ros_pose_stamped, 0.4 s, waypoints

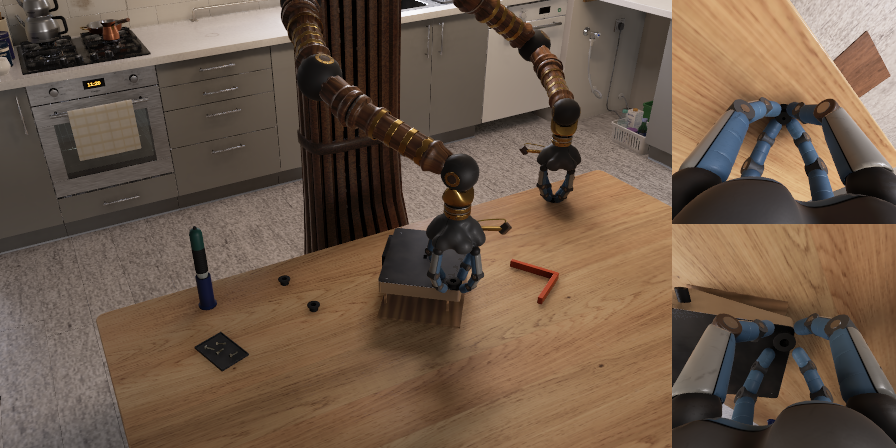R 860 -211 899, 0 0 -100, 27 -96 0, 45, tips 0 -33 179, 33 0 179, 0 32 179, -34 0 179. L 489 430 781, 0 0 -100, -100 0 0, 19, tips 0 19 180, 20 0 180, 0 -19 180, -19 0 179. Base. Camera 1919 -974 1832, -78 35 -51, 43 90 -4
right_pose: {position: {x: 0.8602, y: -0.2112, z: 0.8994}, orientation: {x: 0.991, y: 0.134, z: -0.002, w: 0.002}}
right_gripper: {position: 0.0454}
right_thumb: {thumb_x: 0.0000, thumb_y: -0.0327, thumb_z: 0.1788}
right_index: {index_x: 0.0334, index_y: -0.0003, index_z: 0.1788}
right_middle: {middle_x: 0.0002, middle_y: 0.0323, middle_z: 0.1791}
right_ring: {ring_x: -0.0338, ring_y: -0.0003, ring_z: 0.1787}
left_pose: {position: {x: 0.4890, y: 0.4303, z: 0.7814}, orientation: {x: 0.708, y: -0.707, z: 0.000, w: 0.001}}
left_gripper: {position: 0.0187}
left_thumb: {thumb_x: 0.0000, thumb_y: 0.0190, thumb_z: 0.1797}
left_index: {index_x: 0.0196, index_y: 0.0000, index_z: 0.1798}
left_middle: {middle_x: -0.0004, middle_y: -0.0194, middle_z: 0.1802}
left_ring: {ring_x: -0.0191, ring_y: -0.0001, ring_z: 0.1789}
base: {forward: 0.0000, left: 0.0000, turn_left: 0.000}

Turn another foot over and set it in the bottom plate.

right_pose: {position: {x: 0.8603, y: -0.2113, z: 0.8991}, orientation: {x: 0.991, y: 0.134, z: -0.002, w: 0.002}}
right_gripper: {position: 0.0458}
right_thumb: {thumb_x: 0.0000, thumb_y: -0.0328, thumb_z: 0.1789}
right_index: {index_x: 0.0333, index_y: -0.0004, index_z: 0.1788}
right_middle: {middle_x: 0.0003, middle_y: 0.0325, middle_z: 0.1791}
right_ring: {ring_x: -0.0327, ring_y: -0.0003, ring_z: 0.1787}
left_pose: {position: {x: 0.4891, y: 0.4301, z: 0.7812}, orientation: {x: 0.708, y: -0.707, z: 0.000, w: 0.001}}
left_gripper: {position: 0.0030}
left_thumb: {thumb_x: 0.0000, thumb_y: 0.0100, thumb_z: 0.1746}
left_index: {index_x: 0.0062, index_y: 0.0000, index_z: 0.1730}
left_middle: {middle_x: -0.0002, middle_y: -0.0057, middle_z: 0.1733}
left_ring: {ring_x: -0.0097, ring_y: -0.0001, ring_z: 0.1736}
